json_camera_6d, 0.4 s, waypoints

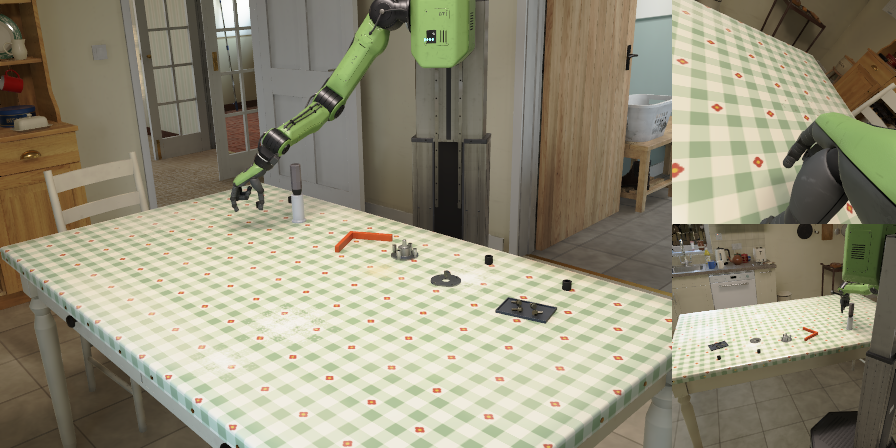R -273 -53 2110, 6 94 33, -100 6 1, 39, tips 15 9 124, 15 84 125, 6 44 74, -10 41 66. Base. Camera 686, -5 -95 -32
{"arm": {"position": [-0.273, -0.053, 2.110], "rotation": [0.014, 0.330, -0.944, -0.998, 0.062, 0.007], "gripper": 0.039, "thumb": [0.015, 0.009, 0.124], "index": [0.015, 0.084, 0.125], "middle": [0.006, 0.044, 0.074], "ring": [-0.010, 0.041, 0.066]}, "base": [0.000, 0.000, 0.000]}

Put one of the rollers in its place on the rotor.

{"arm": {"position": [-0.282, -0.054, 2.128], "rotation": [-0.027, 0.349, -0.937, -0.999, 0.035, 0.041], "gripper": 0.039, "thumb": [0.015, 0.010, 0.124], "index": [0.015, 0.084, 0.125], "middle": [0.006, 0.044, 0.074], "ring": [-0.010, 0.041, 0.066]}, "base": [-0.031, 0.001, -0.052]}
